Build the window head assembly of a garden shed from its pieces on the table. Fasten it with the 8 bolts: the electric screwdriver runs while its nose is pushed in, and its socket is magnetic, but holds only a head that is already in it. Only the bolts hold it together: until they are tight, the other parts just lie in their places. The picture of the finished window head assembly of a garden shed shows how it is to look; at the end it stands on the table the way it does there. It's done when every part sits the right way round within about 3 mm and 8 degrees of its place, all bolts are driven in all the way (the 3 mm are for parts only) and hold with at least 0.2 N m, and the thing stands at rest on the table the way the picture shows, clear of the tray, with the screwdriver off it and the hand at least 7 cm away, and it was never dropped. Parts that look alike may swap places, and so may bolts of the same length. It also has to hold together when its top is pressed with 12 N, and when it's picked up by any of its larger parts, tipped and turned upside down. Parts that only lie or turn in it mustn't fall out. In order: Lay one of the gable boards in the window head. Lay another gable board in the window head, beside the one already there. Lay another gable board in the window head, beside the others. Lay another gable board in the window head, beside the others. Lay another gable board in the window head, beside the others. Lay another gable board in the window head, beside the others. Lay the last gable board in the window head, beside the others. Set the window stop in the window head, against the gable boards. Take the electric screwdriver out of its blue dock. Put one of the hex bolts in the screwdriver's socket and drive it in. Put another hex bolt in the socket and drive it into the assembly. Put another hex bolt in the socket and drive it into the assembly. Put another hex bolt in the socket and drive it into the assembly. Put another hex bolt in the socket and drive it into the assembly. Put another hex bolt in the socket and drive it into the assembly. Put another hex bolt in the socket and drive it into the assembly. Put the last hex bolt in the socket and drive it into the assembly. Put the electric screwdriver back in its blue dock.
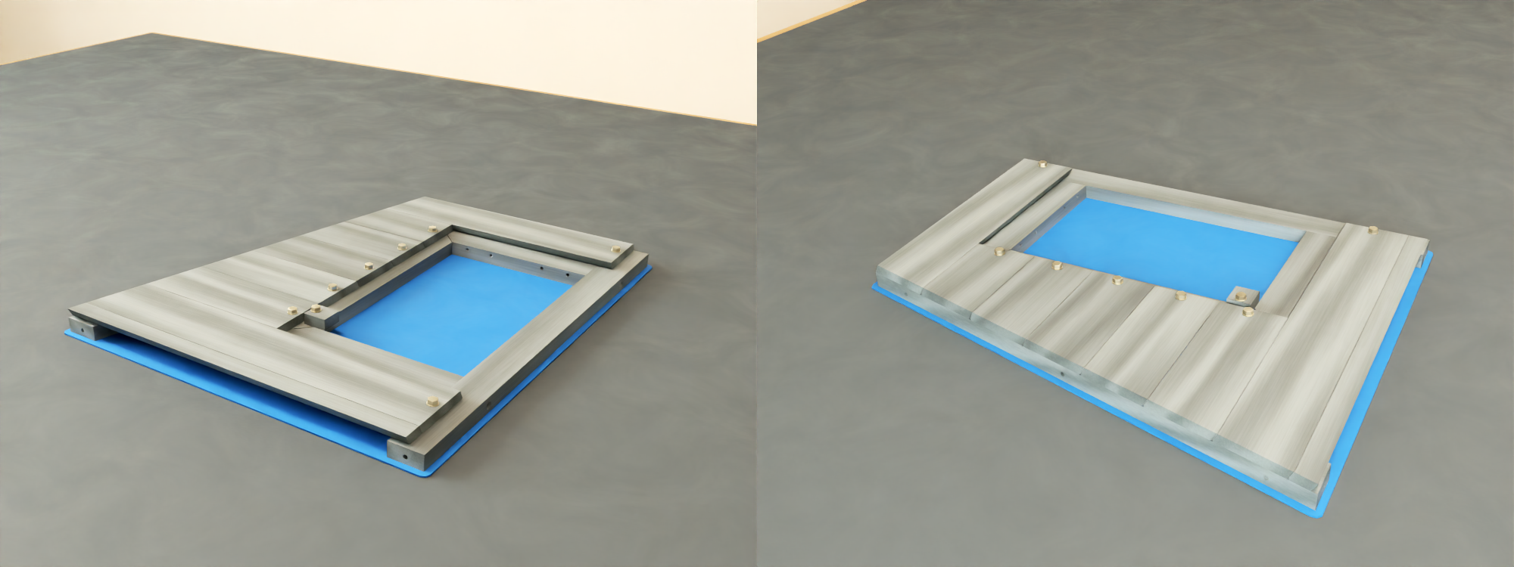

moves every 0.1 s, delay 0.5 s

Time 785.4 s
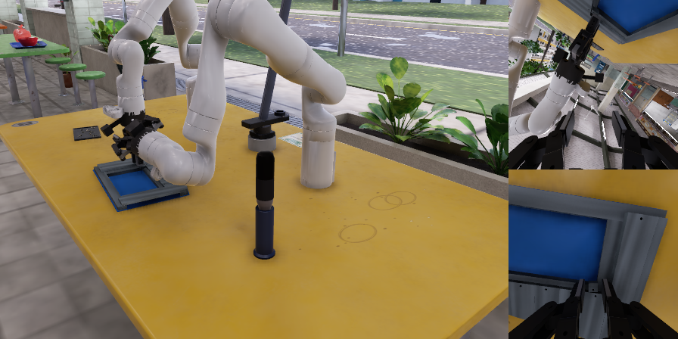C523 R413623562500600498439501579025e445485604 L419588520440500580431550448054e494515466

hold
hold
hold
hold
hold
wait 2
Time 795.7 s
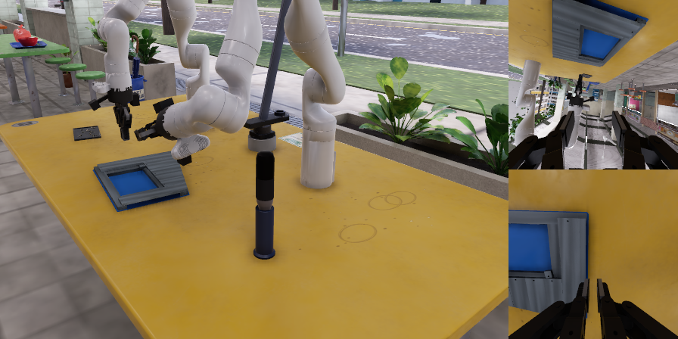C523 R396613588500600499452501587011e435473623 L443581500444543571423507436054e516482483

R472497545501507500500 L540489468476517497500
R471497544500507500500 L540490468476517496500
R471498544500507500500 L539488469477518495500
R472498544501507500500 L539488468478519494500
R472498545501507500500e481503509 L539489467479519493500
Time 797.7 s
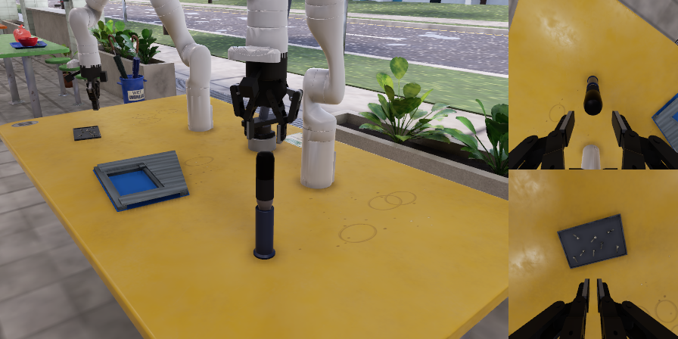C523 R352608659500600500488500599011e405472645 L506568450499600500408499538054e536462518

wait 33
L500505500
L500512501
L501521501500500499500
L501527501499500499500
L501530501
L500529501
L500523500
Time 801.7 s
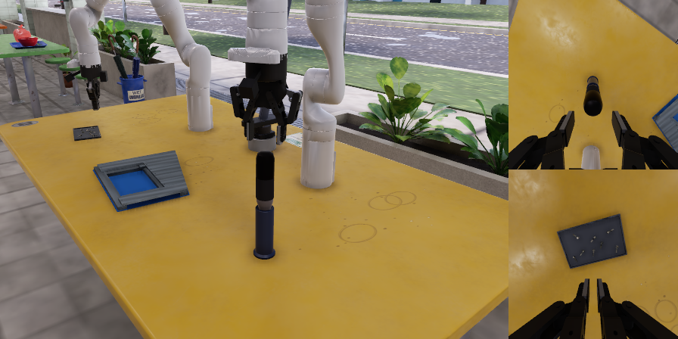C523 R352608659500600500488500599011e405472645 L506571450499600500408499538054e536463517

L500517500
L500509500
L500506500
L500504500
L500504500
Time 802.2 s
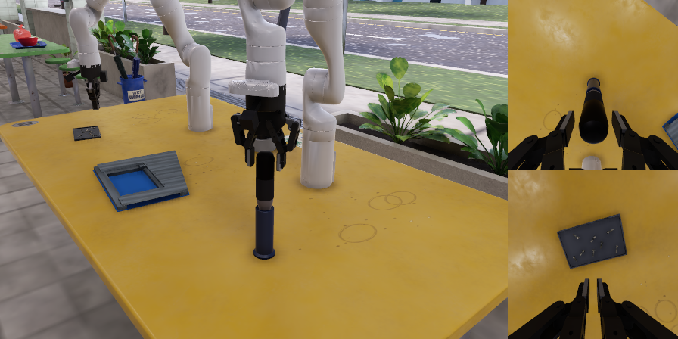C523 R352608659500600500488500599011e405472645 L506585450501600500408501538054e533464512

hold
L500501500
L500500500500500500490
hold
hold
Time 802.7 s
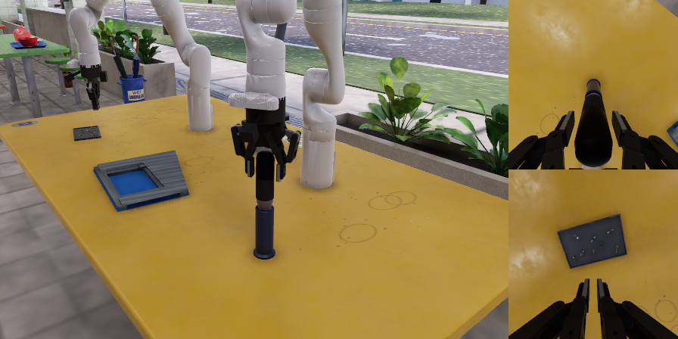C523 R352608659500600500488500599011e405472645 L506589450500600499408501538054e532465510

hold
L500500500500500500494
hold
hold
L501500500500500500462
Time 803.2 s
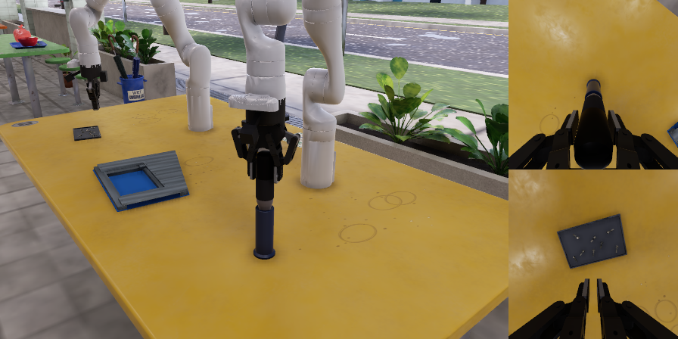C523 R352608659500600500488500599011e405472645 L506589450500600499408501538044e532465510

hold
hold
hold
hold
hold
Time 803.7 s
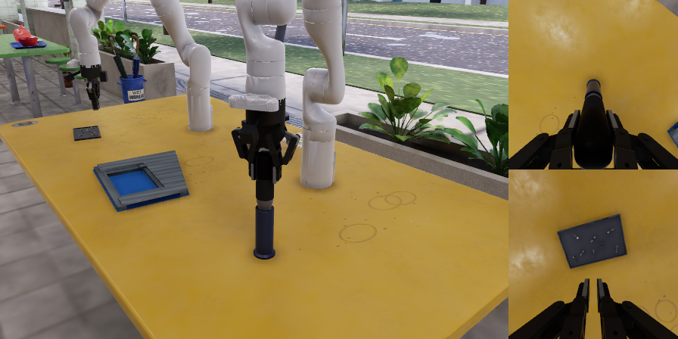C523 R352608659500600500488500599011e405472645 L506589450500600499408501538037e532465510

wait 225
R499501499500502500500 L500497500
R497503499500505500500 L500491500
R493506499500509500500 L500479500
R490509499500513500500 L500468500
R487514497500519500500 L499457499
R483517496500523500500 L499450500
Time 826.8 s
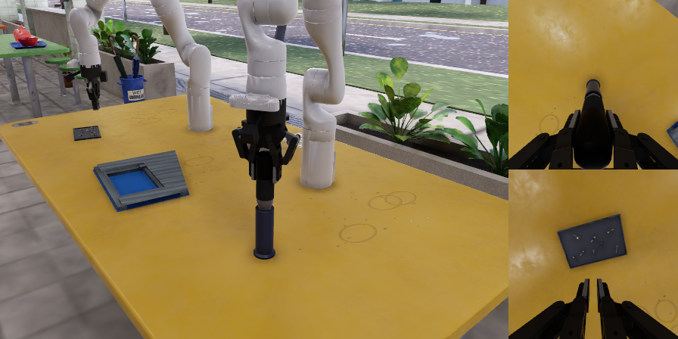C523 R352608659500600500488500599011e405472645 L506589450500600499408500538037e532465510

R481518495500525500500e480521478 L498446500
R482517496500524500500 L498446501
R486518497500520500500 L489454508502501501500
R490520499500513500500 L476465518504501501500
R495519499500507500500 L465482527505502501500
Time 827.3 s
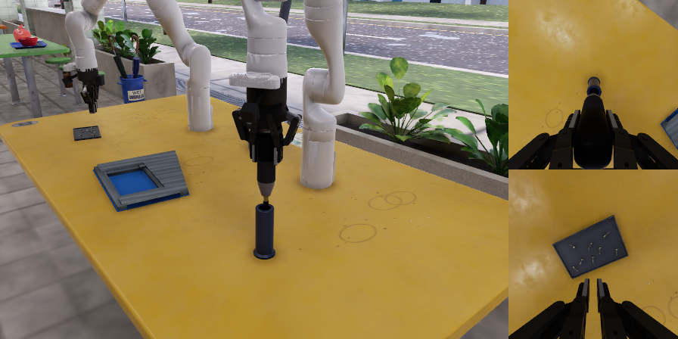C523 R347613658500600500513500599011e397478639 L507574450500600499408501538037e536462518

R498515499500503501500 L460495532506503502500
R500509500 L458503534507503502500
L457504535507502502500
R500500500 L458504534506502503500
L458504534506502503500
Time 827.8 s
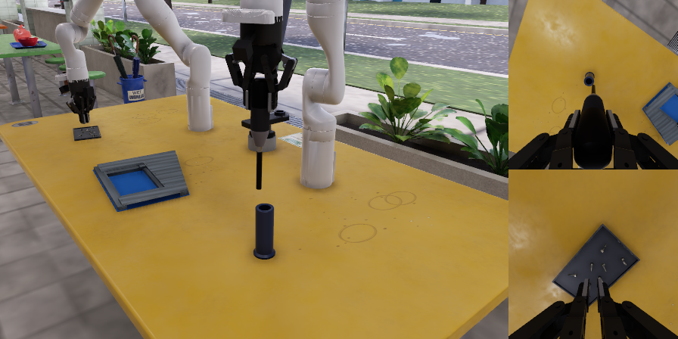C523 R339623656500600500546500589011e388488632 L500551456499600503408498539037e537461522

L459504534506502503500
L459504535506502503500
L458503534506502503500
L458505534507502502500
L459504533507502503500
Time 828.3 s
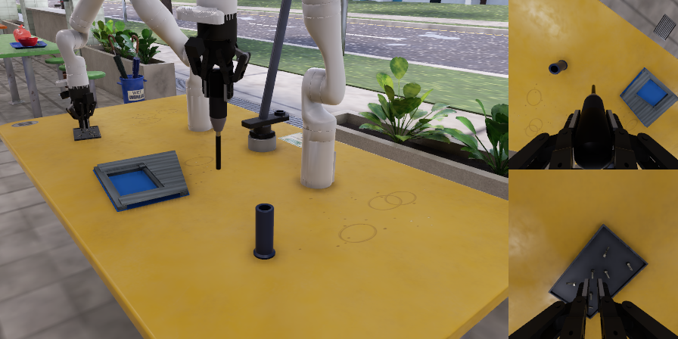C523 R339627656499600500548500588011e387489632 L478553474496599514410490542037e531462521

L459504534506502503500
L458504534506502503500
L458504534506502503500
L458504532506502503500
L458503533506502504500
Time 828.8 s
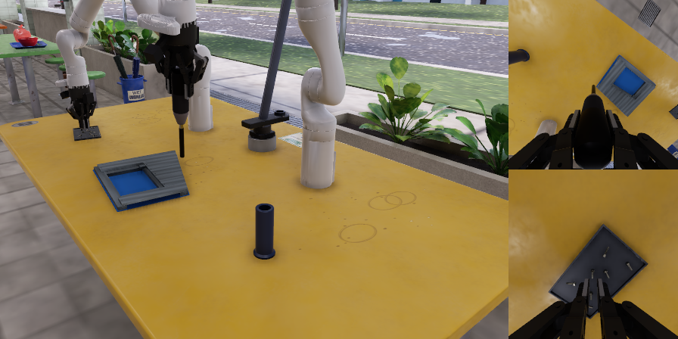C523 R339627656499600500548500588011e387489632 L456556493493596526412482544037e522465518

L459504534506502503500
L459503534506502503500
L458503534507502503500
L458503534507502504500
L458504534506502504500
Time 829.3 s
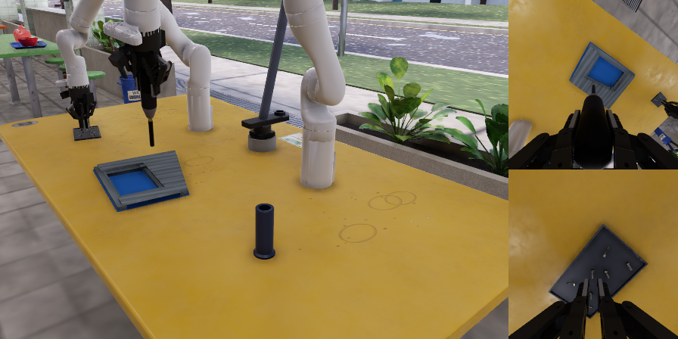C523 R339627656499600500548500588011e387489632 L434558511490593536415473545037e510470515

L458504534506501504500
L459504533506501504500
L459504532506501504500
L459504534506502504500
L459503534506502504500
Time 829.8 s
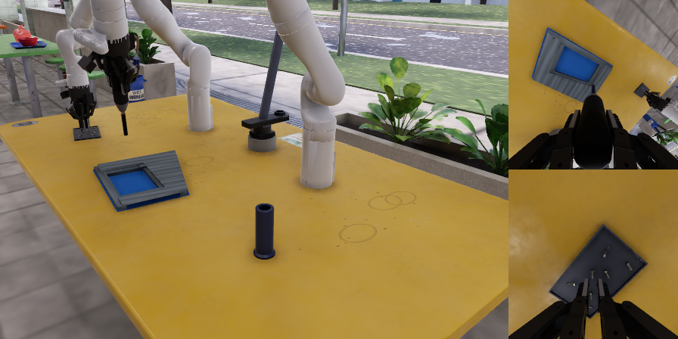C523 R339627656499600500548500588011e387489632 L412561530487587547418463545037e494478513

L461503532506501503500
L464502529506501503500
L470502523505501503500
L477501518504500503500
L483500513503500503500
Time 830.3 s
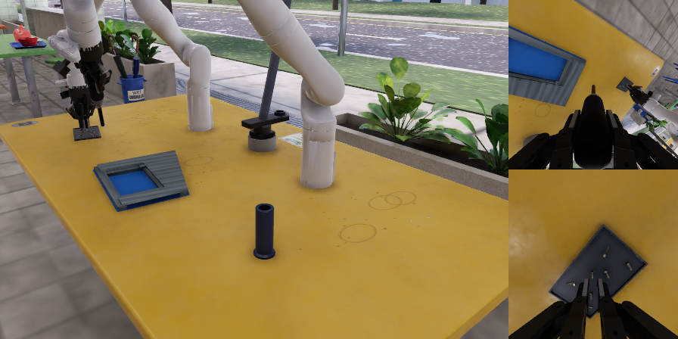C523 R339627656499600500548500588011e387489632 L390563548484581557422454543037e478490515

L488500508
L494500504
L498499501
hold
L501499499501500500500
